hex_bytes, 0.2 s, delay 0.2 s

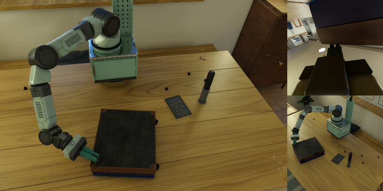R -158 863 450, 91 8 -41, 42 -2 91, 6. Camera 973, 3 73 68, 100 -5 0

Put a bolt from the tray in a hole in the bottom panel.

81A800802800800800FF6
